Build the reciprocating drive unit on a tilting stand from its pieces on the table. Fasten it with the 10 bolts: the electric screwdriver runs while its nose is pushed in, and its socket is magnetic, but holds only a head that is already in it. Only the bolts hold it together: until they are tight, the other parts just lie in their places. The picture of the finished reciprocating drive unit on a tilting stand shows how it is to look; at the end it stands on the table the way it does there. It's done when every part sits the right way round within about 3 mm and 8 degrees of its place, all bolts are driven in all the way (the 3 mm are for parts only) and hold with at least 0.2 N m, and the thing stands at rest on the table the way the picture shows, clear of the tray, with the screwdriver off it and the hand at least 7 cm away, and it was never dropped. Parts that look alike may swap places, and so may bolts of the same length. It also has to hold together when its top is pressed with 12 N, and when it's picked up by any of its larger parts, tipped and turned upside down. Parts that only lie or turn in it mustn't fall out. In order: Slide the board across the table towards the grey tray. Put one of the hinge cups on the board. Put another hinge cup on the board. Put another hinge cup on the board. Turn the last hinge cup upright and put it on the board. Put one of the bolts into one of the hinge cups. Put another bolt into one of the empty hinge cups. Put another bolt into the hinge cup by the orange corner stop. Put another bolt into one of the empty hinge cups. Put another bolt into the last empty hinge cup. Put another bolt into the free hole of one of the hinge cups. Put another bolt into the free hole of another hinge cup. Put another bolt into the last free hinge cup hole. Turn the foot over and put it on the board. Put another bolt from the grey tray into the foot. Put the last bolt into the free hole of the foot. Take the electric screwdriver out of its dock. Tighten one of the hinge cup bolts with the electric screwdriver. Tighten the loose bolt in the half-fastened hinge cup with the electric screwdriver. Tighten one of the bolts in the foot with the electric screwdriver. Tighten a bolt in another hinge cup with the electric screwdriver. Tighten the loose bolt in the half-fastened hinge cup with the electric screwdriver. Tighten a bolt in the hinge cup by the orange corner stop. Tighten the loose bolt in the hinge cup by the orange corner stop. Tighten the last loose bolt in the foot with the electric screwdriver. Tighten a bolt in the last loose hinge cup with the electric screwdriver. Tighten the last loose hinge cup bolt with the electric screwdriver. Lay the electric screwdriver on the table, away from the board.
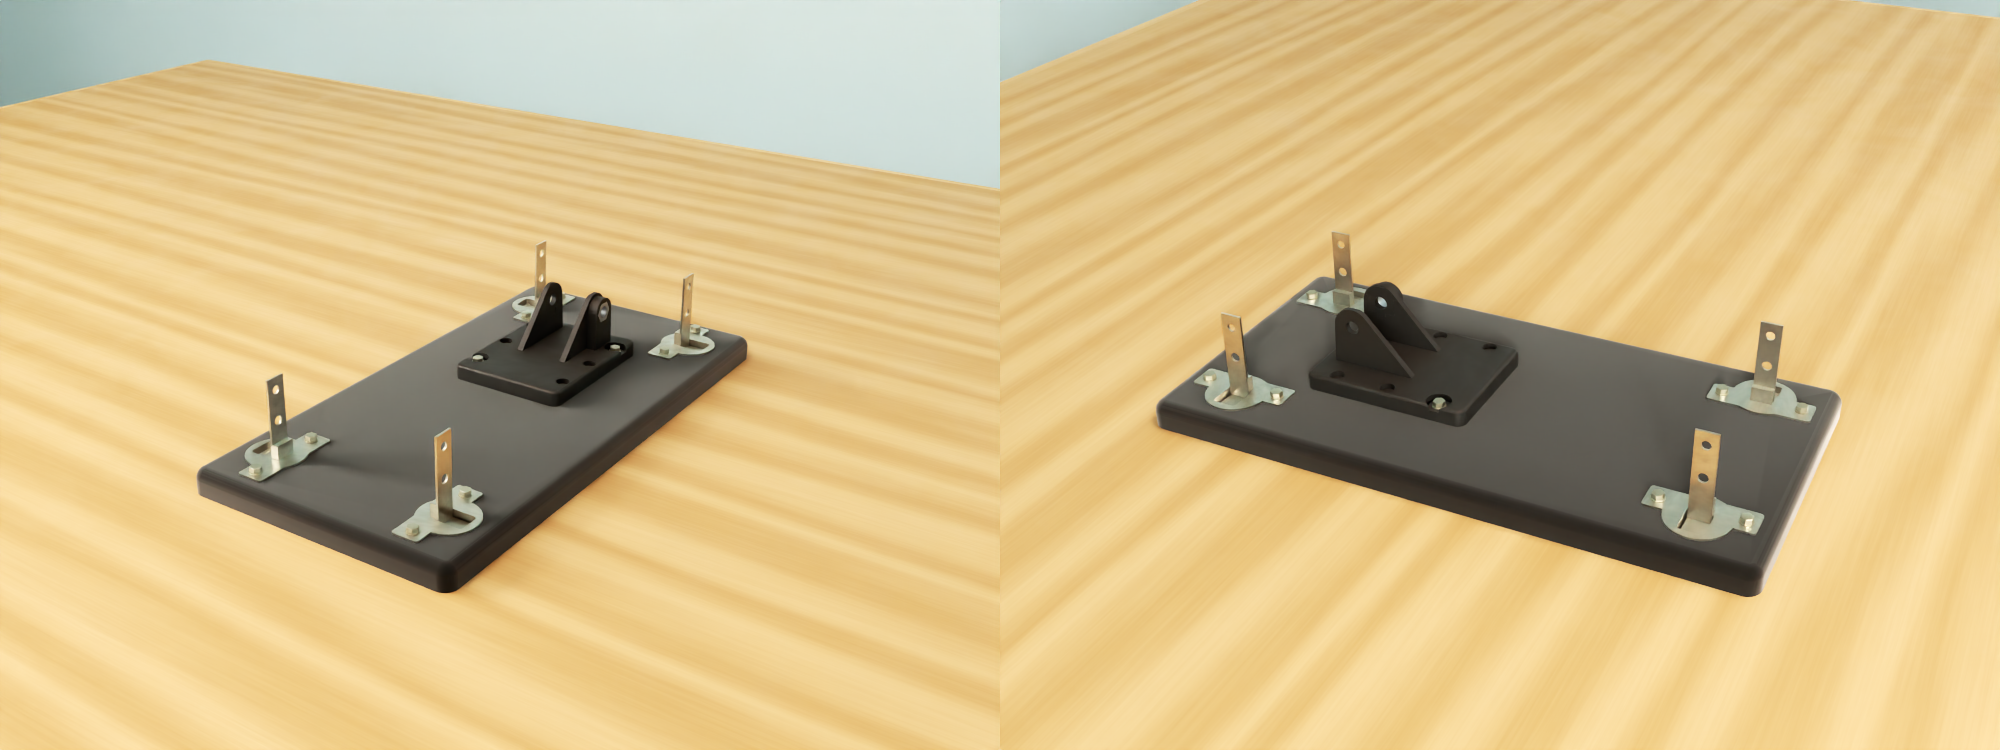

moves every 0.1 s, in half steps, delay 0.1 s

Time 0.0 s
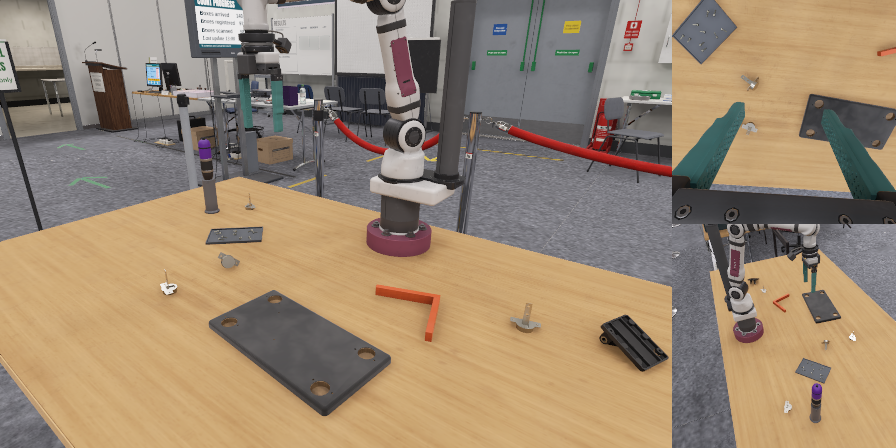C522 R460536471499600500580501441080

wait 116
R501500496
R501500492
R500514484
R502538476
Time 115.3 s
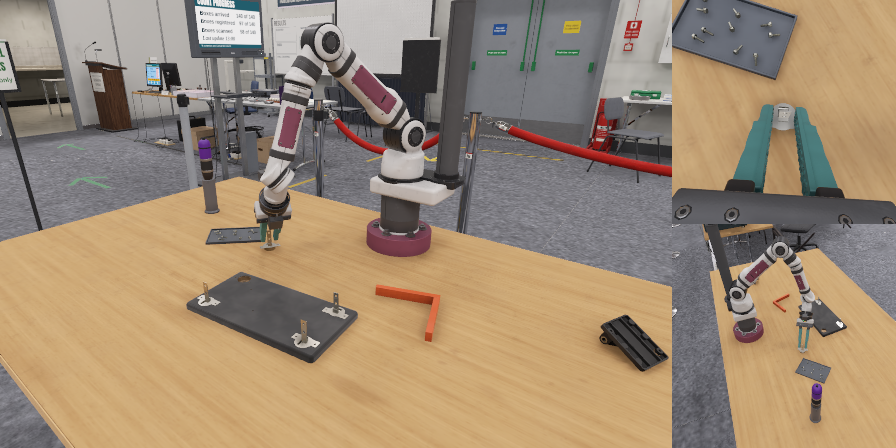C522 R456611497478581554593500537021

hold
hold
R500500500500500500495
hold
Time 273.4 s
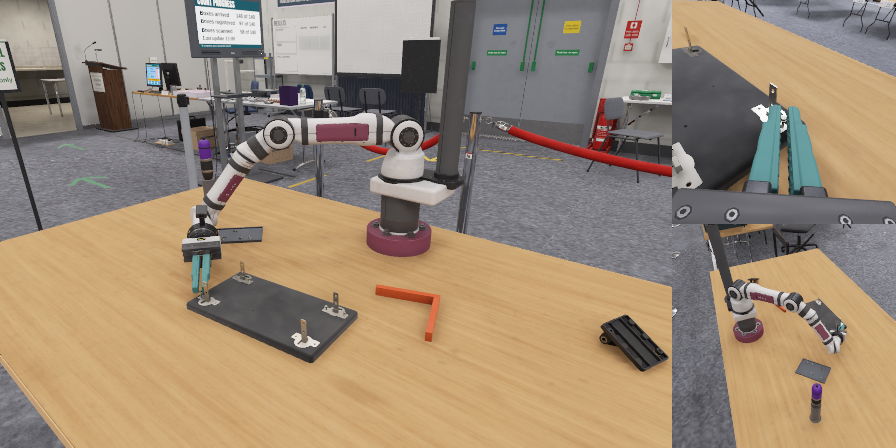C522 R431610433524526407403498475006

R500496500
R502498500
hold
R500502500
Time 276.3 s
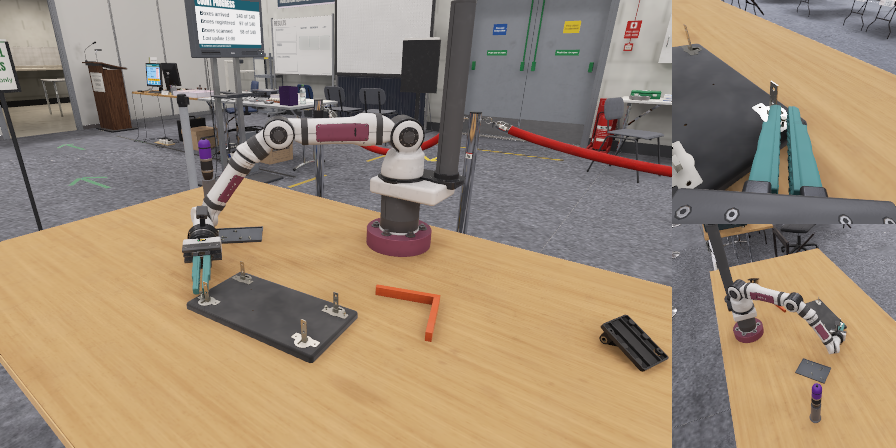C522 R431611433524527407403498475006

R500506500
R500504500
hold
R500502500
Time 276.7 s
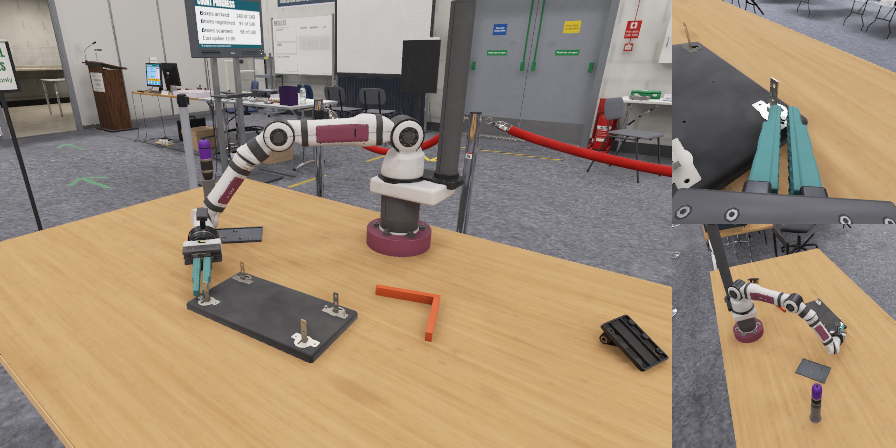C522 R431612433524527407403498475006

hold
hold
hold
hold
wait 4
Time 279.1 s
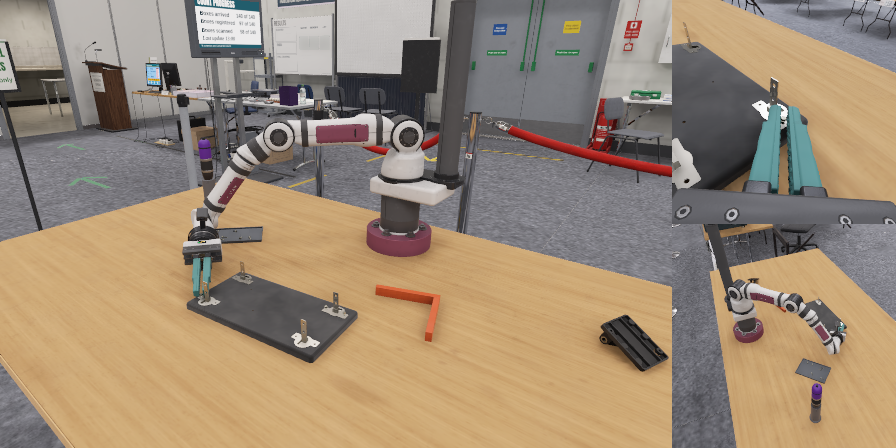C522 R431612433524527407403498475006

hold
hold
hold
hold
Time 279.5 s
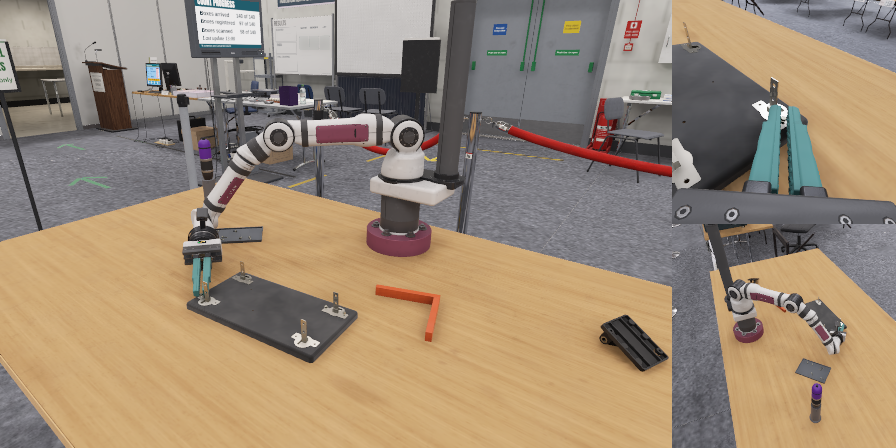C522 R431612433524527407403498475006

hold
hold
hold
hold
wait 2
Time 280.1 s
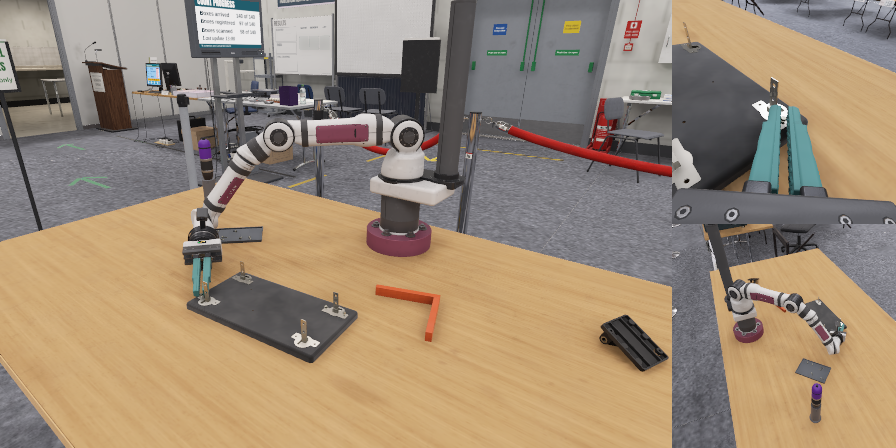C522 R431612433524527407403498475006

hold
hold
hold
hold
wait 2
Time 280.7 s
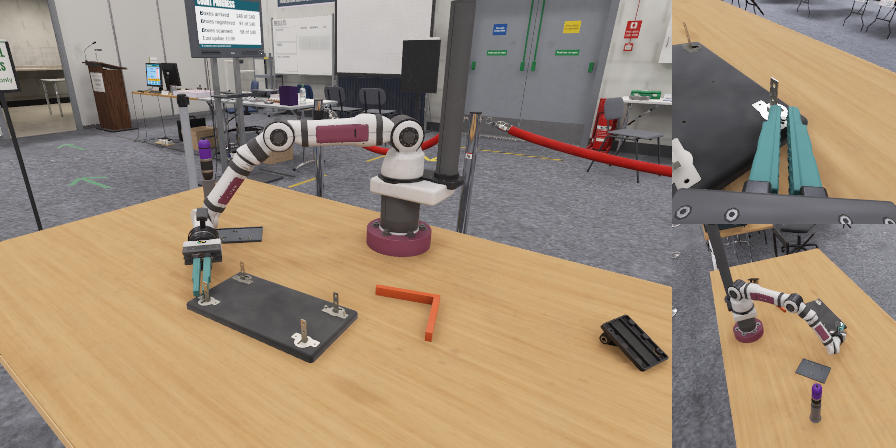C522 R431612433524527407403498475006

hold
hold
hold
hold
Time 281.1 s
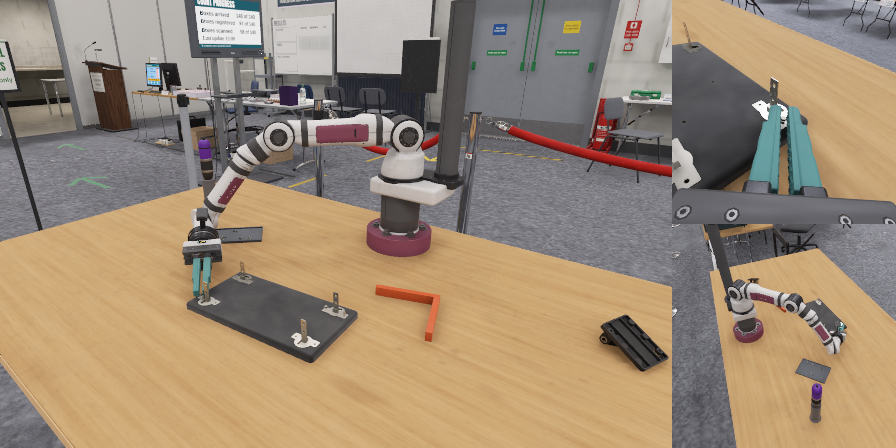C522 R431612433524527407403498475006

hold
hold
hold
hold
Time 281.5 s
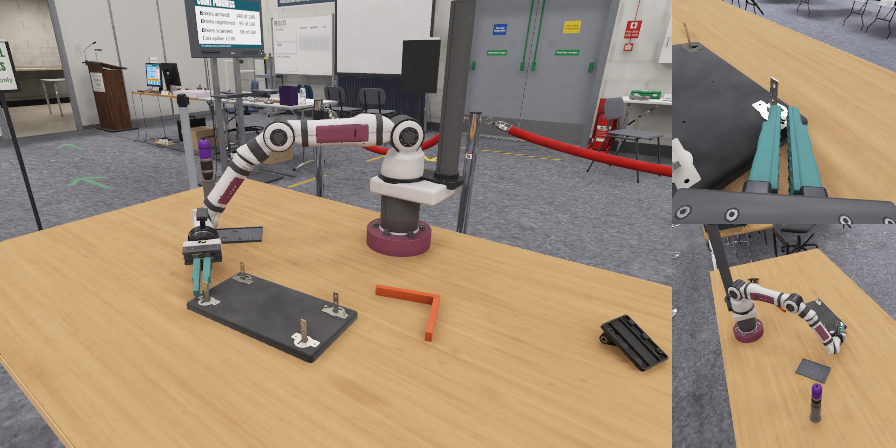C522 R431612433524527407403498475006

hold
hold
hold
hold
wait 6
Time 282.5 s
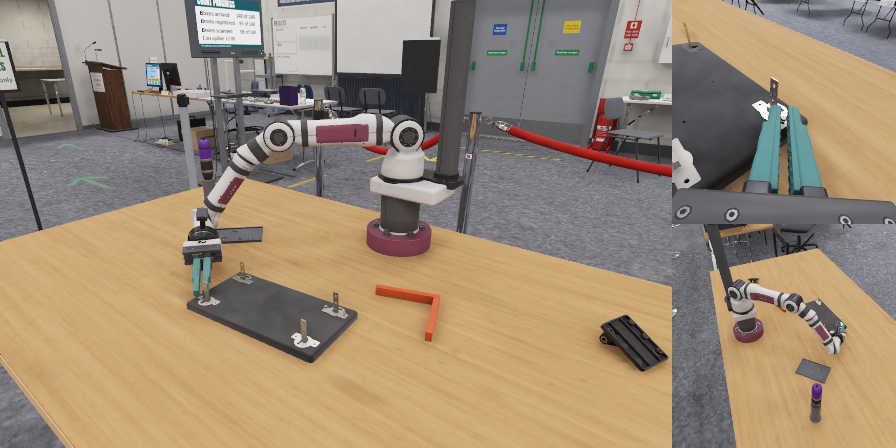C522 R431612433524527407403498475006

hold
hold
hold
hold
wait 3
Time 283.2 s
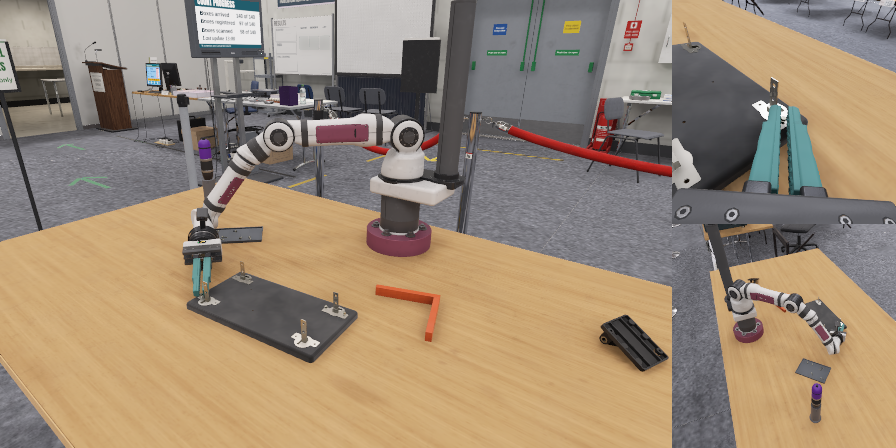C522 R431612433524527407403498475006

hold
hold
hold
hold
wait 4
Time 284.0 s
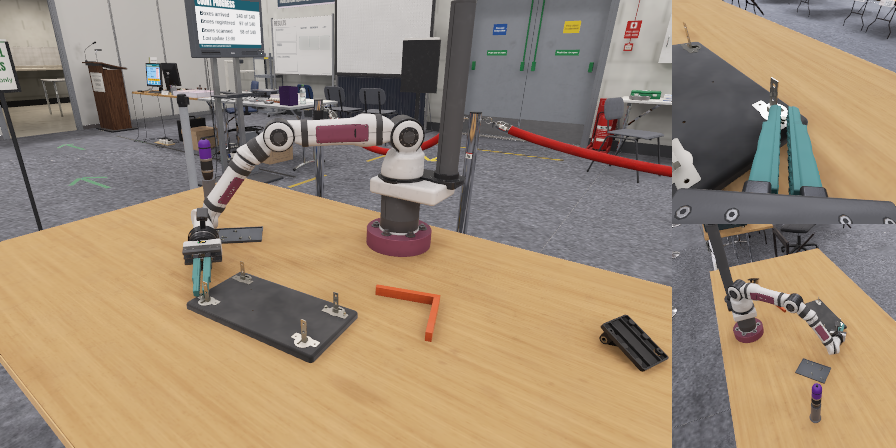C522 R431612433524527407403498475006

hold
hold
hold
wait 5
R500502500500500500514
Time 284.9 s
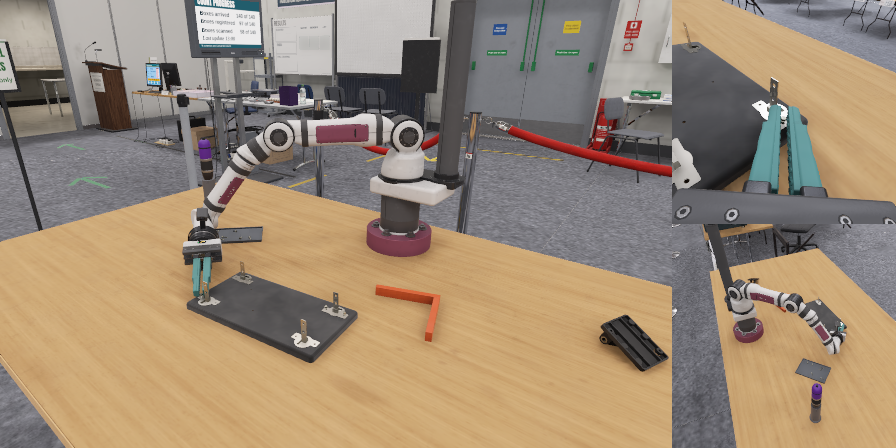C522 R431612433524527407403498475006

R500502500500500500505
hold
hold
hold
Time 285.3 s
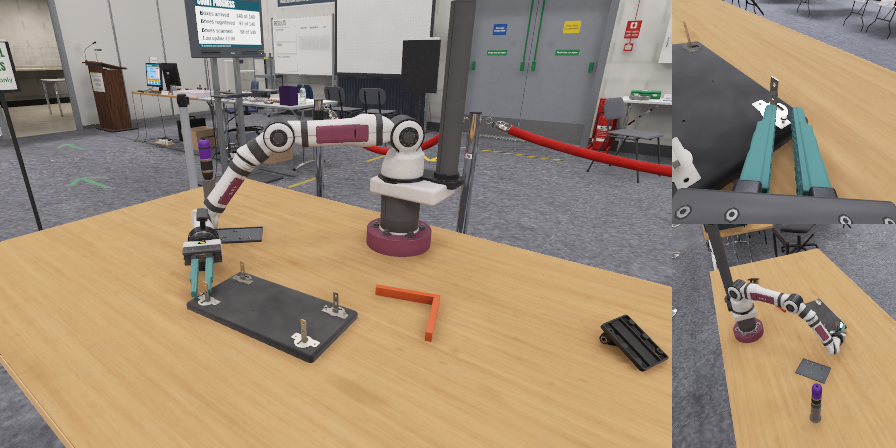C522 R431612433524526407403498475011

hold
R500492500
R500476502502500500500
R497462510504504499500
R492458525509510493500
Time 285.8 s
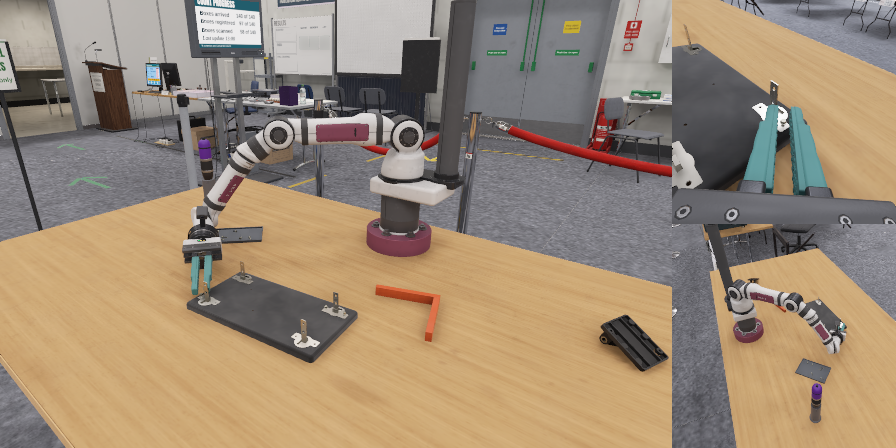C522 R431610433524527407403498475011

R488464539514516488489
R485474546516520486500
R487484547518522485500
R487492545521524483500
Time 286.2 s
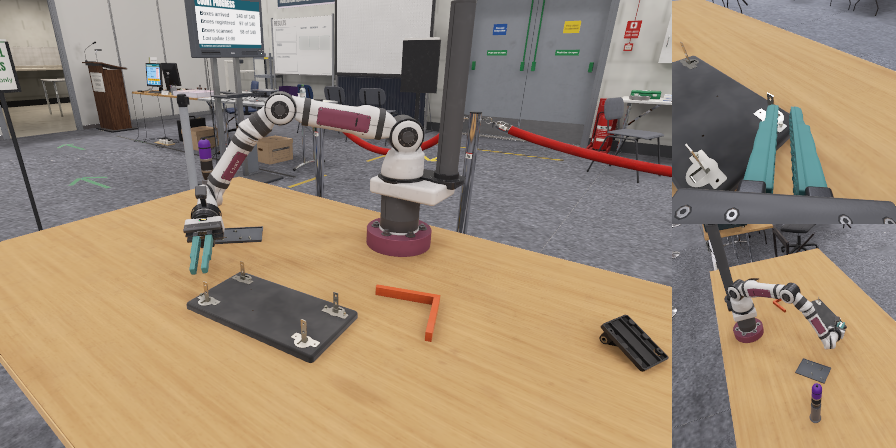C522 R429603441515534407401507487011

R487498545523526483500
R488500543523524483500
R488500543523524483500
R489502545523526483500
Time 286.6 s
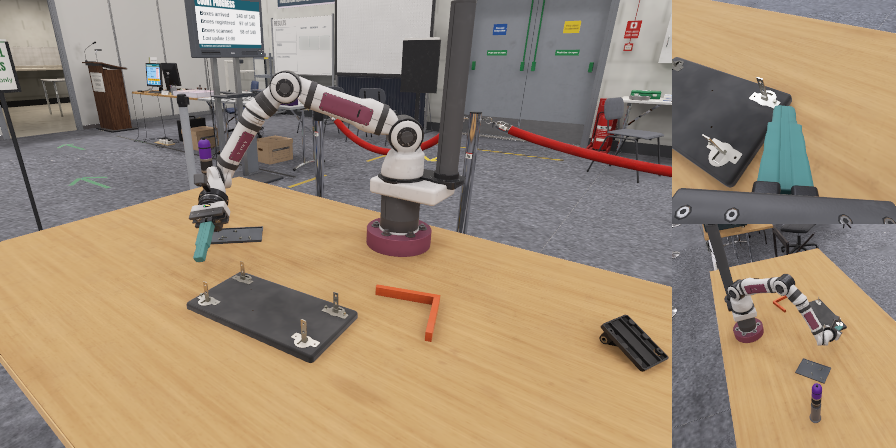C522 R427601450503547412402520507000

R491502545521526483500
R491504545521524483500
R491504545523524483500
R491504545523524483500
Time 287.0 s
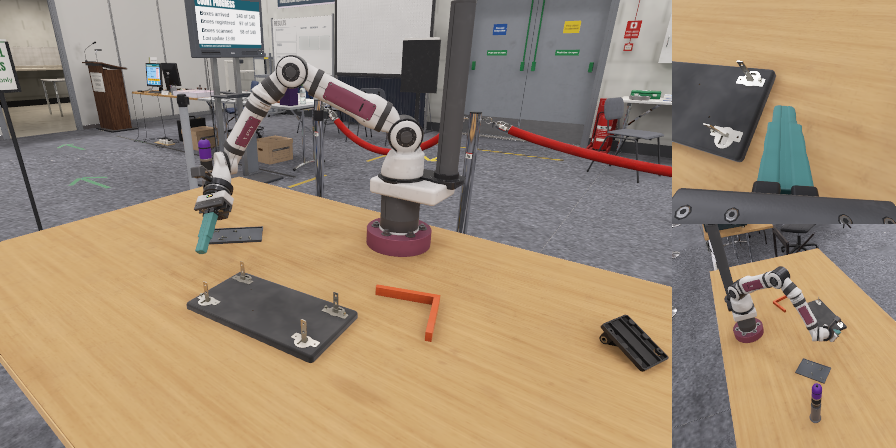C522 R425602460494561421409529529000

R491504545523526483500
R489504545523526483500
R489504547523524483500
R491504547523524483500
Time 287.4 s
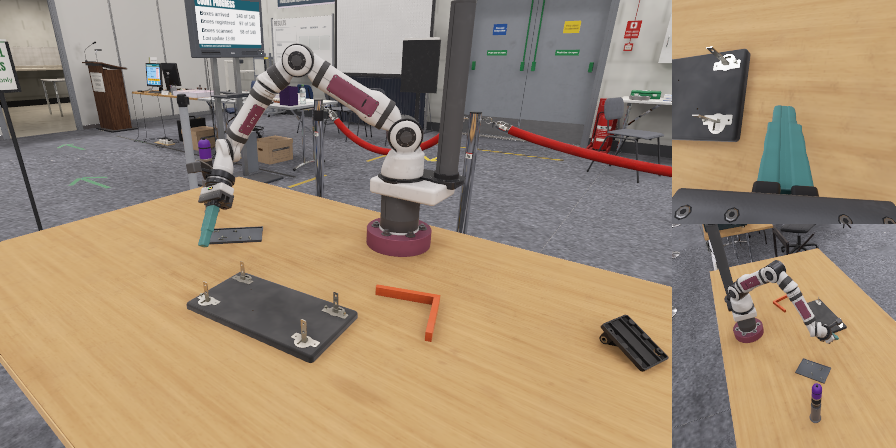C522 R423602470489574433421534551000

R493504546523526483500
R493502546523526483500
R493502546523526483500
R495504546523524483500
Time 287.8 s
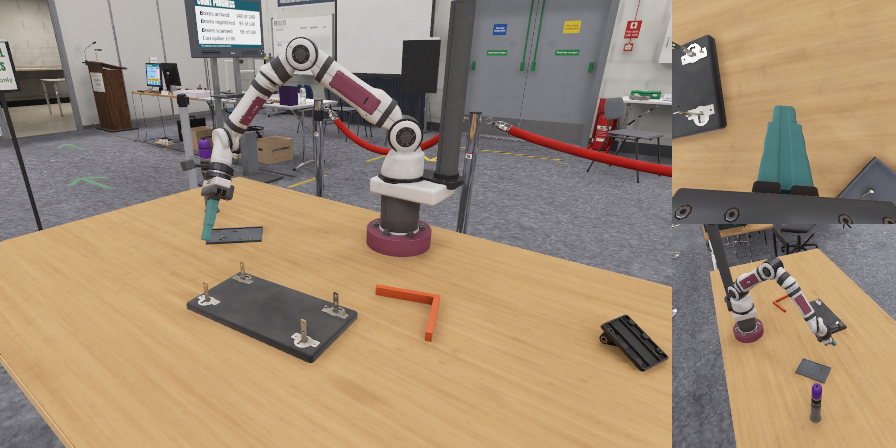C522 R421603480488585448437533570000

R496504544523524483500
R493504546523526483500
R493506546523526483500
R495504548523526483500
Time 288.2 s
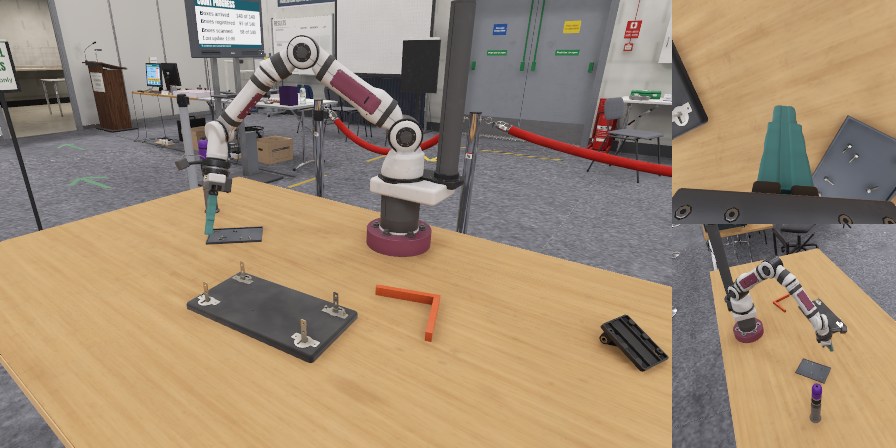C522 R420603490491593465455528585000

R497504548523524483500
R497506546523524483500
R495508546523526483500
R494510552523526483500
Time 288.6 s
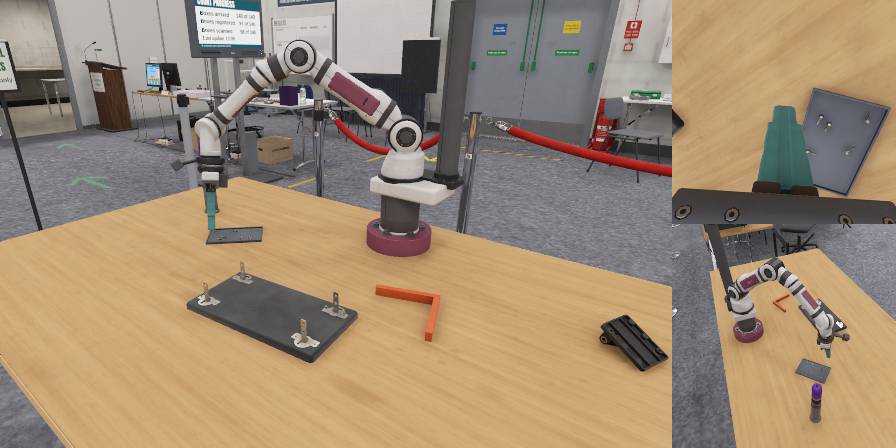C522 R419604500498598481475518595000

R496516554522524485500
R496528552518520486500
R498536544514514490500
R498538526509508495500
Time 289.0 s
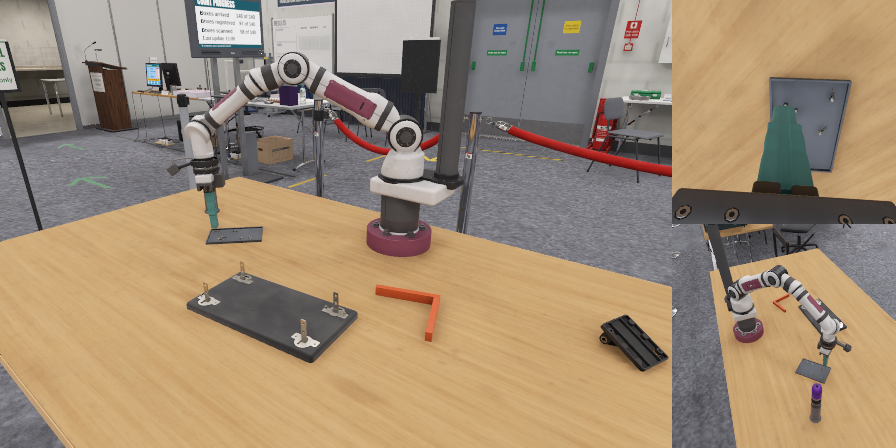C522 R418607510507600495494505600000

R499532510
hold
R500504500
hold
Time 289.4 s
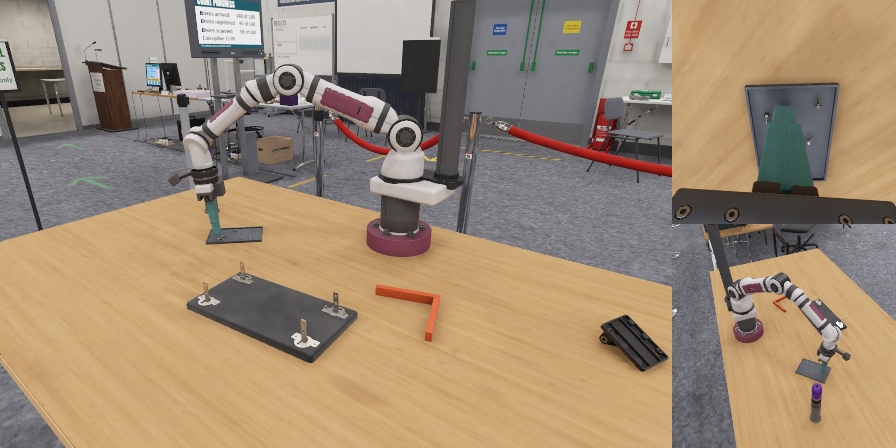C522 R418613514509600499497502600000

hold
hold
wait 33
R498502500
R498508500
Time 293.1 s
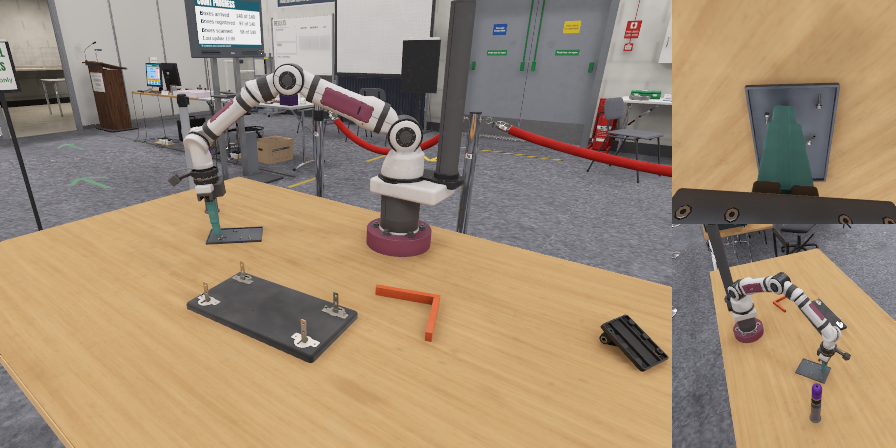C522 R418614514509600499497502600000

R498512500
R500512500
R500508500500500500514
hold
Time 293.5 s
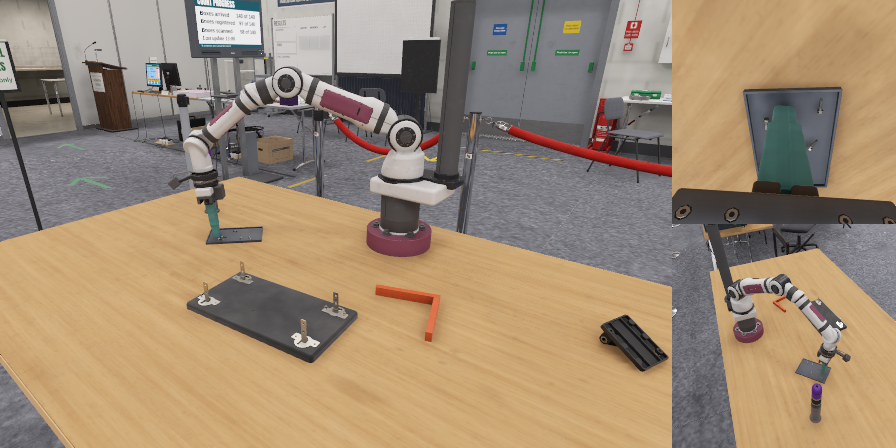C522 R418616514509600499497502600000

hold
hold
R502502498
R507502497
R511502496
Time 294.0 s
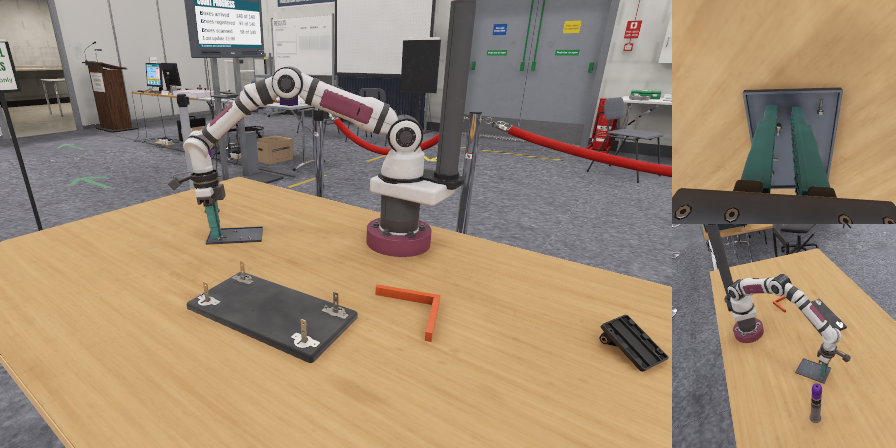C522 R417616514509600499497501600014

R513502496
R511502496
hold
hold
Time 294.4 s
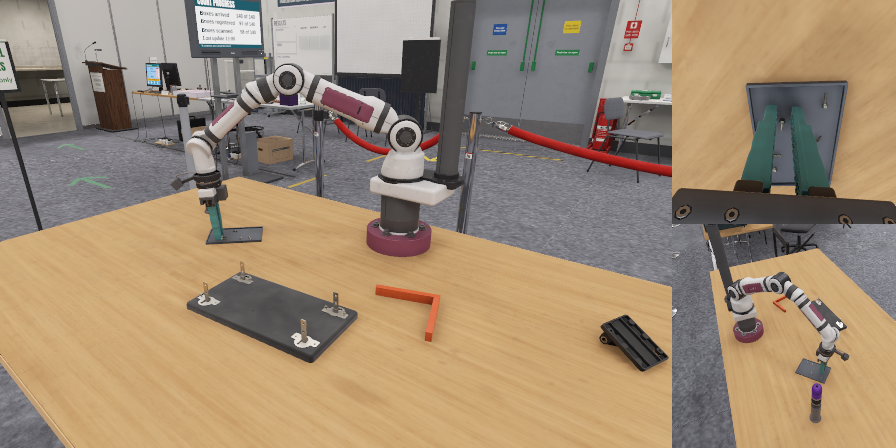C522 R419616513509600499497502600014

hold
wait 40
R500502500500500498486
hold
hold
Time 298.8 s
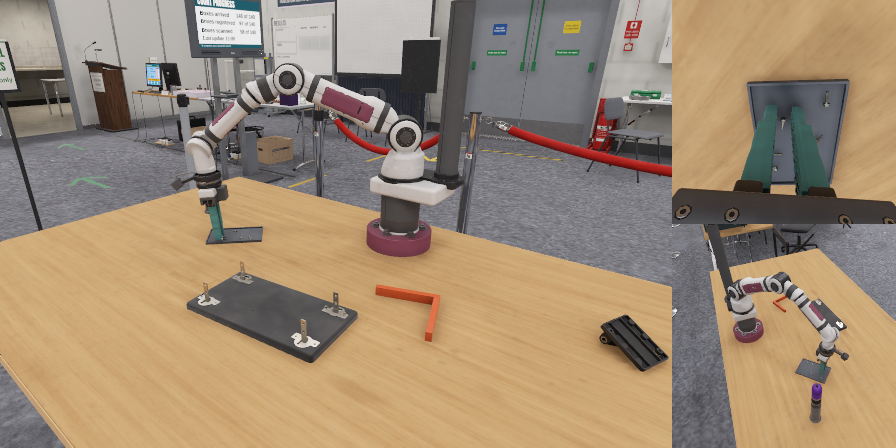C522 R420616513509600499497501600009

hold
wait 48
R502488500
R502468498
R501454482498498502500
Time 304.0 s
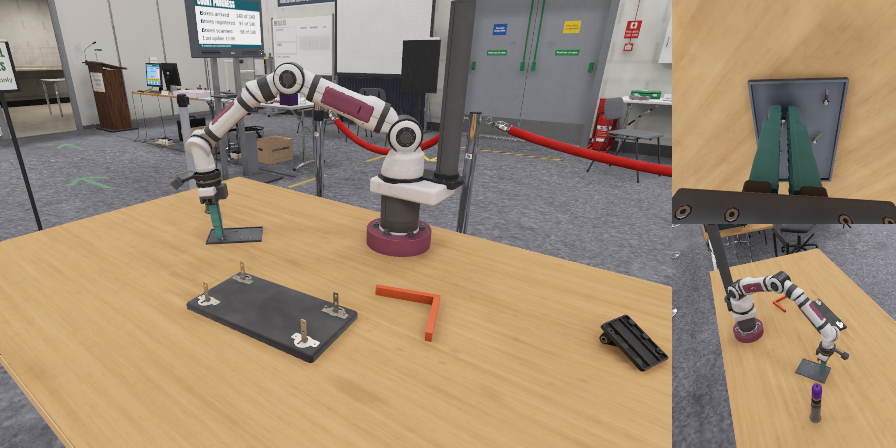C522 R420614513509600499497501600006

R502452462495494503500
R505460440489486506500
R509470423482480510500
R512480417480476511500
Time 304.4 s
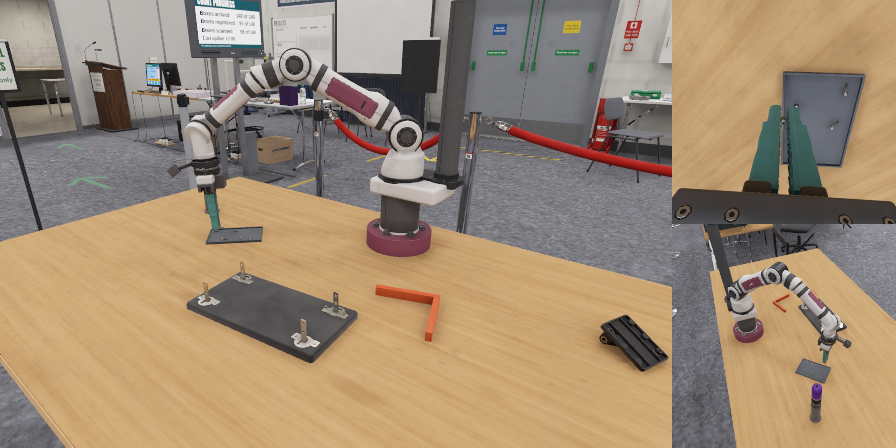C522 R421605503505600494490506599006

R511488423478474511500
R512494429478474513500
R514494433478474513500
R518496436478472513500
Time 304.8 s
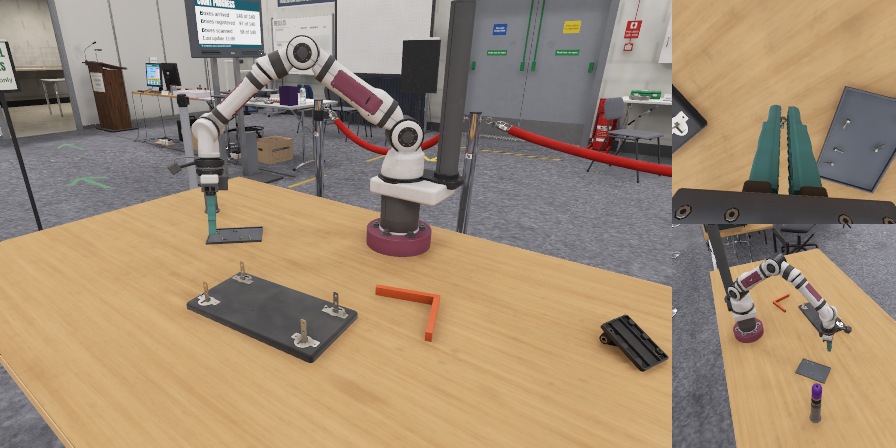C522 R424603487498598480470518594006

R519500436476472513500
R518500436478472513500
R518498434478472513500
R520498434478474513500
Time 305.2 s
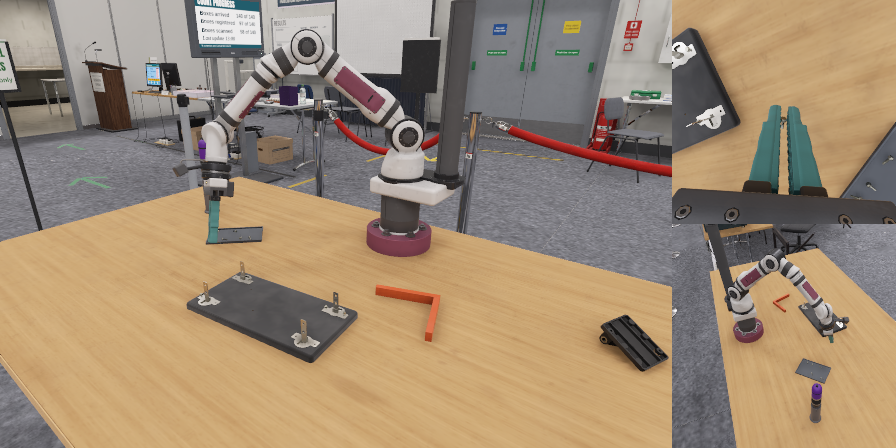C522 R427602474495593465450528582006

R523500437476474513500
R525500437476472513500
R527498437478472515500
R527498439478474515500
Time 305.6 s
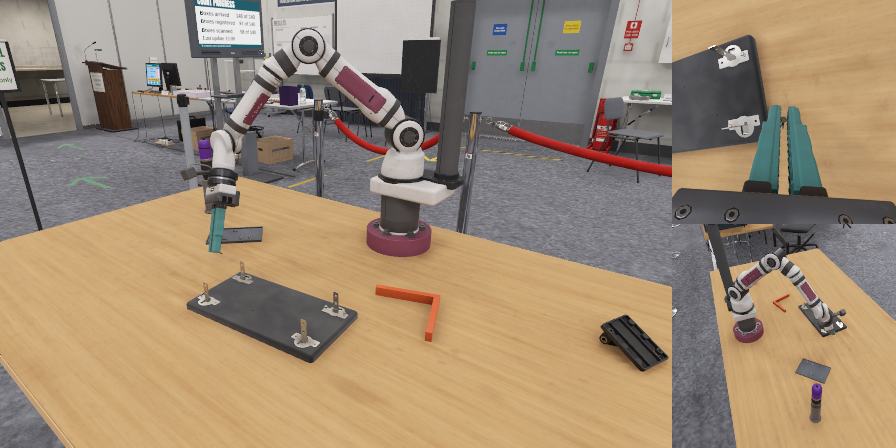C522 R432602460495586449432534565006

R529498442478474513500
R532498444478472513500
R534498446478472513500
R534498444478472513500
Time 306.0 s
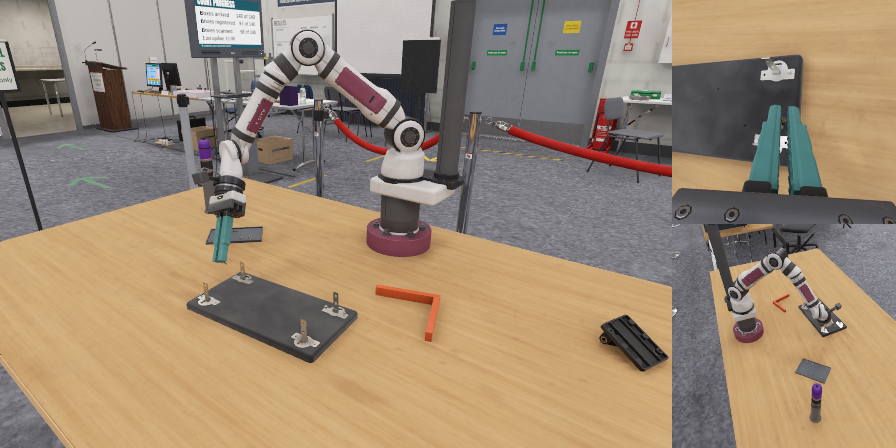C522 R439602448498576436417535544006

R537496443478472513500
R539496443476474513500
R540496445476474513500
R540496447478472513500
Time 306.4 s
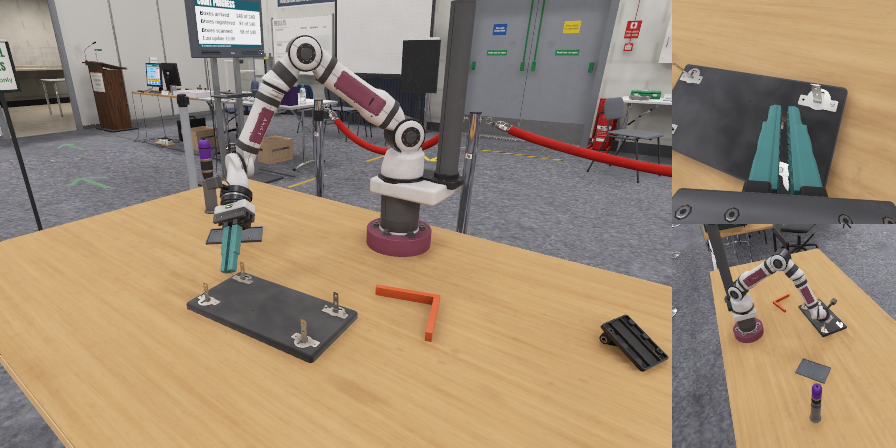C522 R447601436504565424408532522006

R542496448478472515500
R544494448478472515500
R546494450478472513500
R547494452478472513500
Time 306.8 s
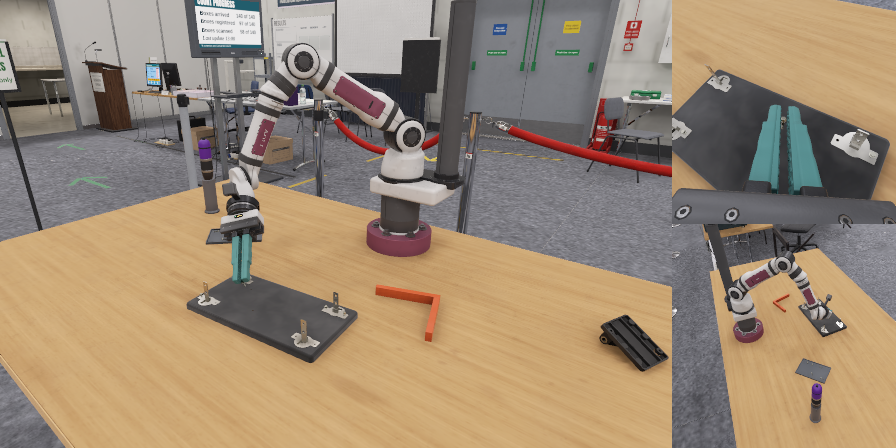C522 R456600425514554417403523498006

R547496454478472513500
R549496455478474513500
R551498455478474513500
R560504452478474513500
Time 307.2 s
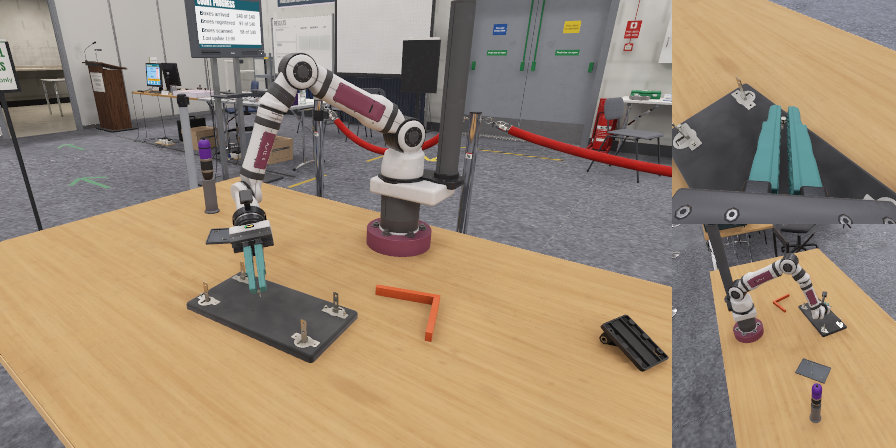C522 R466600415526543414403511476006

R568510447478474511500
R566520451482480510500
R554532461489486506500
R534538477
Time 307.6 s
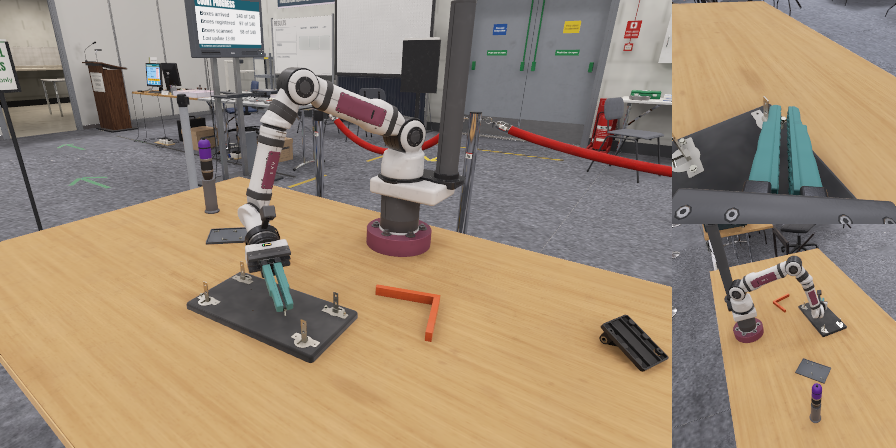C522 R479603404537534414408499460006

R514538490498498502500
R505526497
hold
hold
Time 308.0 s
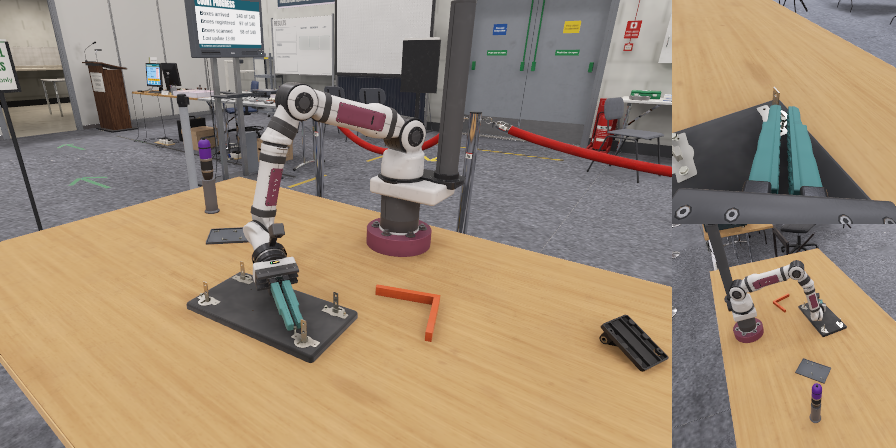C522 R482609402539533414409497458006

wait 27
R500502500
R500504500
R500506502
R500506502
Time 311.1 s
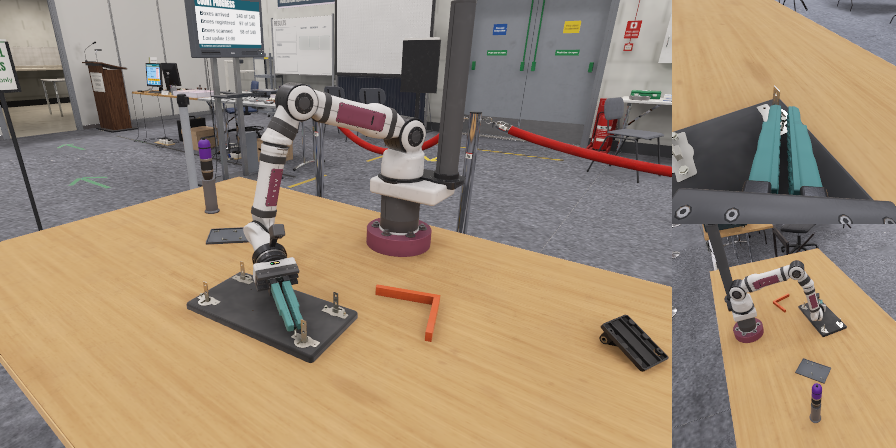C522 R482610402539533414409498458006

R500504500
R500504500
hold
hold
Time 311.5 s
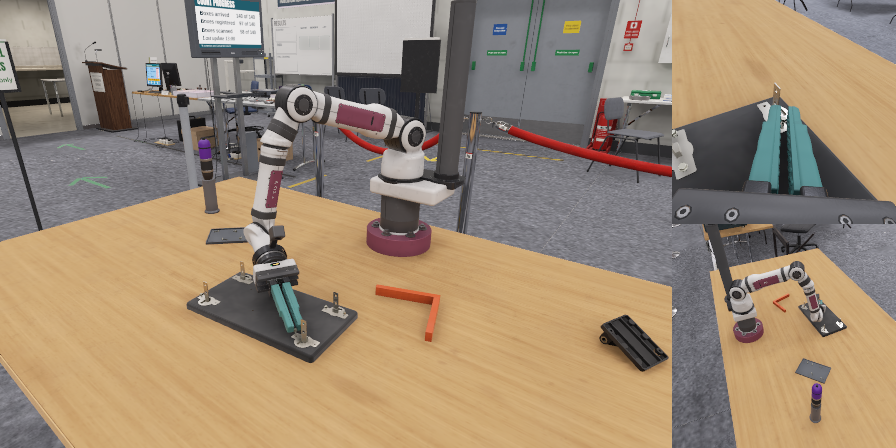C522 R482610402539532414409498458006

hold
hold
hold
hold
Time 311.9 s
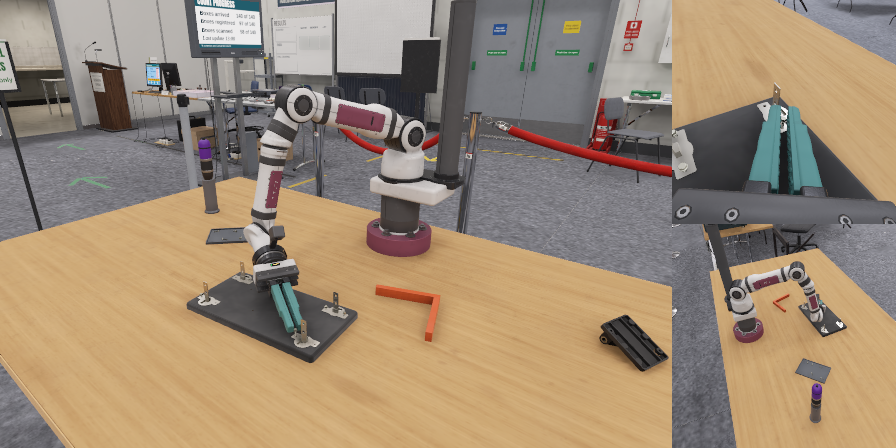C522 R482610402539532414409498458006

hold
hold
hold
hold
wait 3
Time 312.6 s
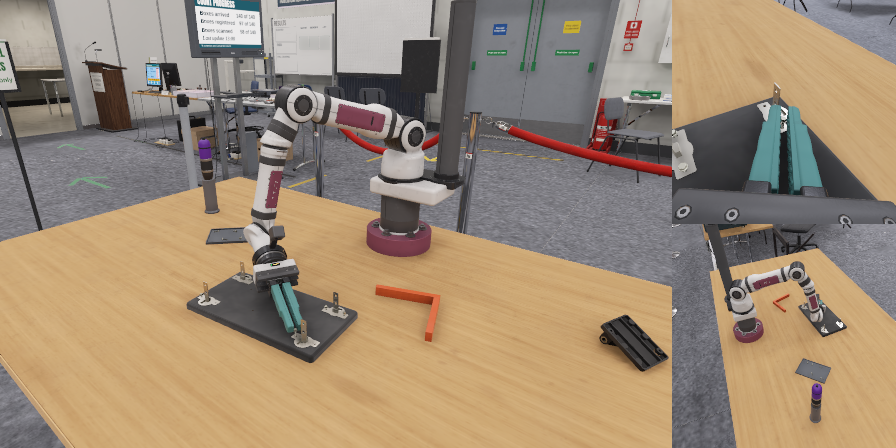C522 R482610402539532414409498458006

hold
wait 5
R500502500
R500500500
R500498500
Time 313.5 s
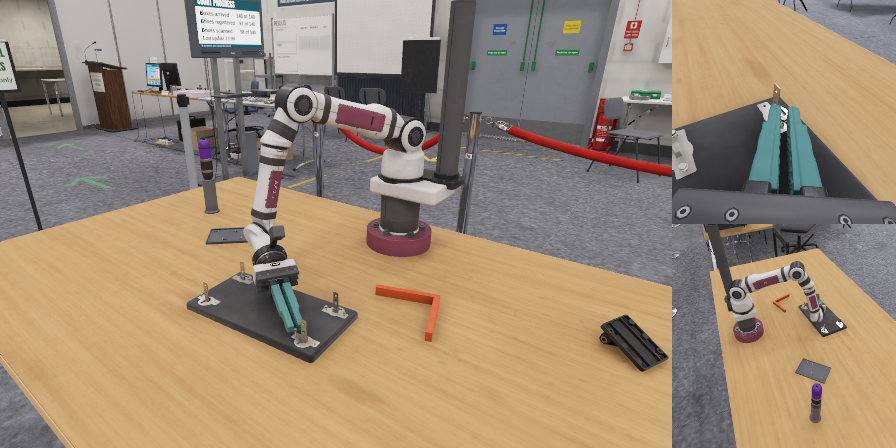C522 R482610402539532414409498458006

hold
hold
R500502500
R500504500
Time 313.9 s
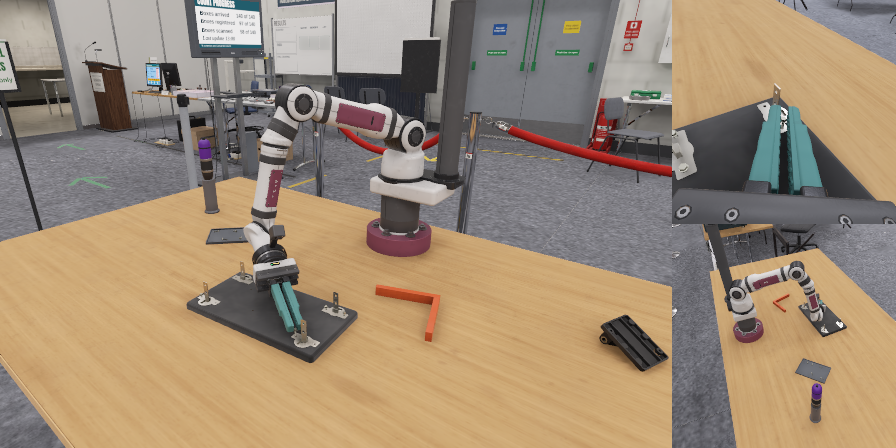C522 R482610402539533414409498458006

R500504500
R500504500502500500500
hold
hold
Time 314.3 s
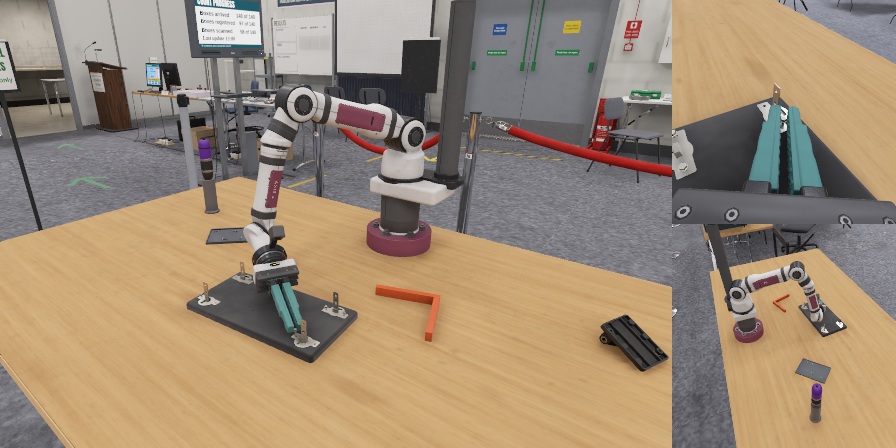C522 R482610402539533414409498458006

hold
hold
hold
hold
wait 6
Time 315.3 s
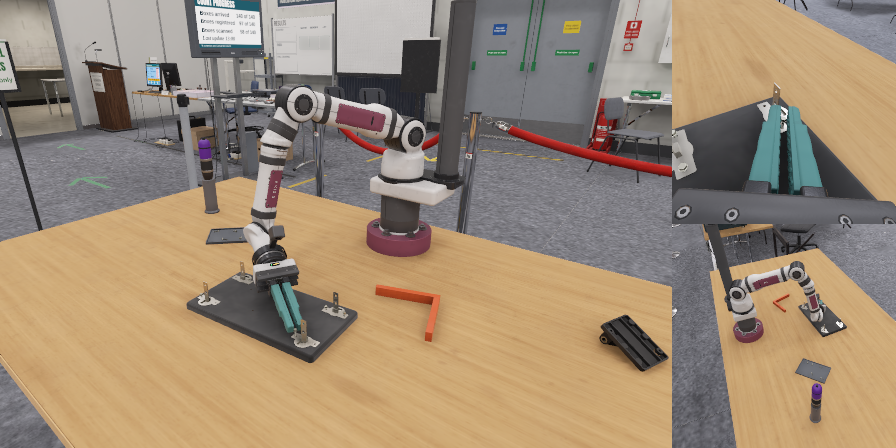C522 R482610402539533414409498458006

hold
hold
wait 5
R500500500
R500498500
